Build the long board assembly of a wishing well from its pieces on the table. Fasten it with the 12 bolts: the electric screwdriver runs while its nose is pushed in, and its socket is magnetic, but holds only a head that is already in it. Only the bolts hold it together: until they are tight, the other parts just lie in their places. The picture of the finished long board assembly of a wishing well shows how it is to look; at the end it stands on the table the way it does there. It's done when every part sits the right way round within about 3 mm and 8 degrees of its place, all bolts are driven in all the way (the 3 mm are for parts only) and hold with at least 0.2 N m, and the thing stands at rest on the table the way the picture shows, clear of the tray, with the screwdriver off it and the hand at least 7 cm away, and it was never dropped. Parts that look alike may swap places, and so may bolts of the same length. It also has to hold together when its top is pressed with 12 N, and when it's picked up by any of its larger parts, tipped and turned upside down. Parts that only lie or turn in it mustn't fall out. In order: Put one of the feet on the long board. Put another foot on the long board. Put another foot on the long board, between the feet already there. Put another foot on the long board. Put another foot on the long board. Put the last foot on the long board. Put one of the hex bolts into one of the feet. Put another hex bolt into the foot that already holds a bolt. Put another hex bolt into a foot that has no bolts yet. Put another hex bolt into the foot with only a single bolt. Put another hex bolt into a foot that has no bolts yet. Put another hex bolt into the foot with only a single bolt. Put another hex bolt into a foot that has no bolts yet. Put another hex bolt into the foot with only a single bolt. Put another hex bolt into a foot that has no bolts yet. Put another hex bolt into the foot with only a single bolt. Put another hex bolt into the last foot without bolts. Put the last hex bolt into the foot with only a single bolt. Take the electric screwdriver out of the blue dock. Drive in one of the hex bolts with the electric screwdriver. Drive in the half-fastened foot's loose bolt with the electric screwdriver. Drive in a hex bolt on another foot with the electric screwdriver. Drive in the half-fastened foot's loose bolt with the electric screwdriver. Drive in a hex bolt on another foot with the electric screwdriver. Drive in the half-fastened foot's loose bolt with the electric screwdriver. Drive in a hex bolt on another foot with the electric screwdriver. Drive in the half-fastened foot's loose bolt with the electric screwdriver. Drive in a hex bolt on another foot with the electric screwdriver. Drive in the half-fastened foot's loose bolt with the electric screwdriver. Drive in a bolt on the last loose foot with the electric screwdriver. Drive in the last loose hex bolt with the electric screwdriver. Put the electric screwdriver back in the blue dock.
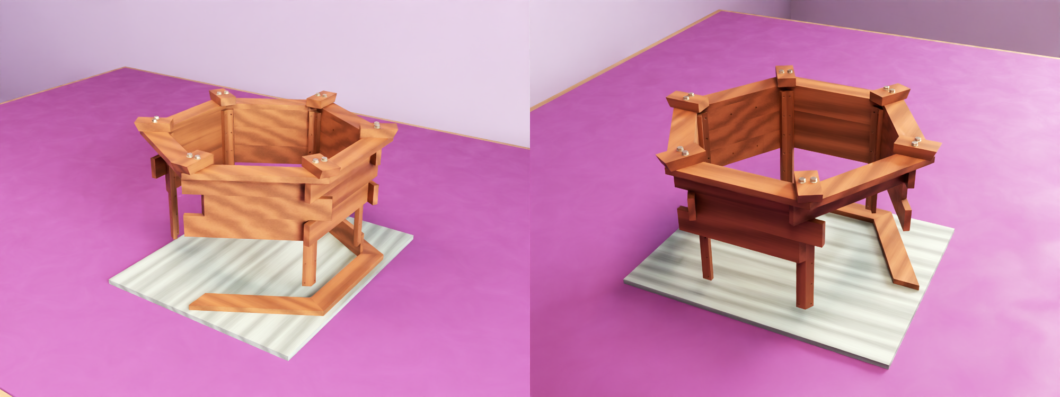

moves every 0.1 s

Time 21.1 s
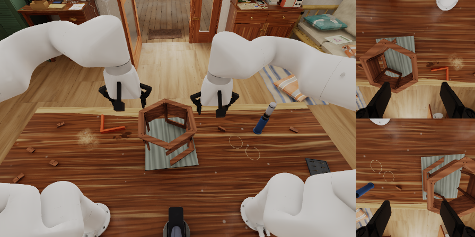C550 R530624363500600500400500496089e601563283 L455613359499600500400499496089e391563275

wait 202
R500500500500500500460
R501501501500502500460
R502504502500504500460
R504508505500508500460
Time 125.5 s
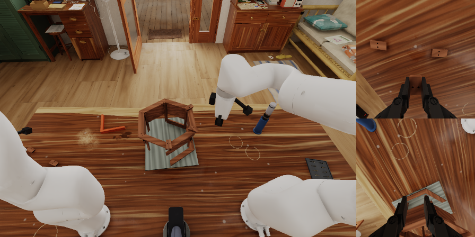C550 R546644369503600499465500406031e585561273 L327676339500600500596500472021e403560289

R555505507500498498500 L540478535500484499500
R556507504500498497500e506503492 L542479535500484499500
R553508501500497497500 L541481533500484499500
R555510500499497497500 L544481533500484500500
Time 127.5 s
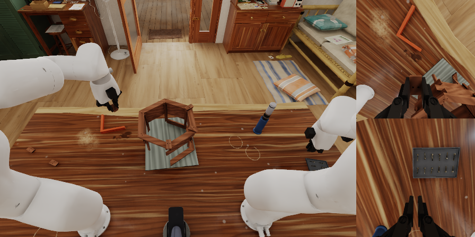C550 R652674350516599497483499402008e587560282 L425645388500600501565500576021e413559285

R540526477500497498500 L555497503500484500500
R535526479500498498500 L555499502500484500500
R528522482500498498500 L551506501501486499500
R518514488 L539514501501488499500
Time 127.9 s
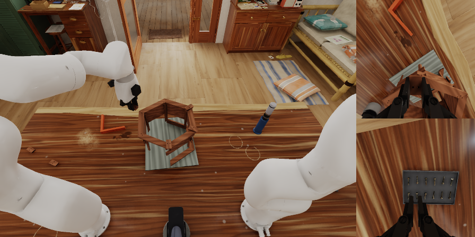C550 R666685341517598496486499401008e590560298 L447644389500600501547499589021e416559290

R511507494500500498500 L524517501500491499500
L511511500
R500501501 L501505501
L499502500
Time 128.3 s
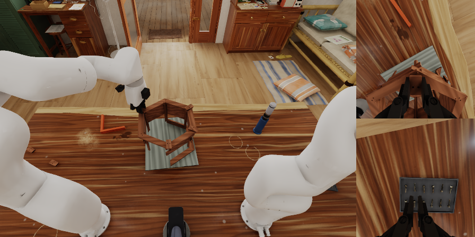C550 R669686340519598496486499401008e590561302 L454649389500600501539499592021e418560293

hold
R500500501
hold
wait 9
L500501500
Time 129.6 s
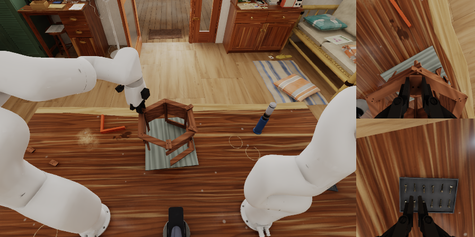C550 R669686340519598497486499401008e590561302 L454650389500600501539499592021e418560293

L500502501
L500504501
L500504501
L500504500
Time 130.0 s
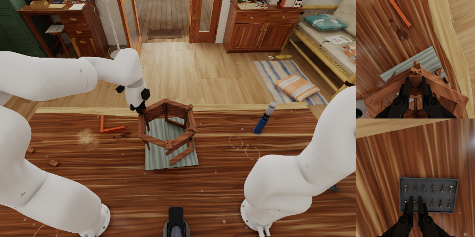C550 R669686340519598497486499401008e590561302 L454651390500600501539499592021e418560293

L500505500
L500505500
L500504501
L500503501
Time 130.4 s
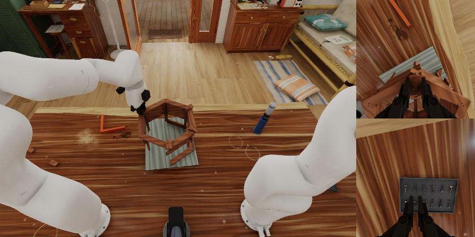C550 R669686340519598497486499401008e590561302 L454653390500600501539499592021e418560294

L500504500
L500500500
hold
hold
L499499500
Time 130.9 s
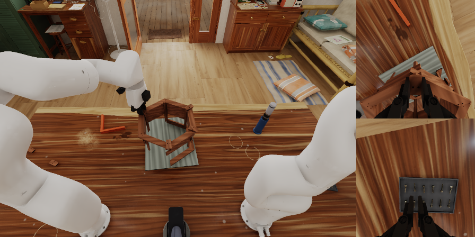C550 R669686340519598497486499401008e590561302 L454653390500600501539499592021e418560294

hold
hold
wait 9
L500499499
L501499500
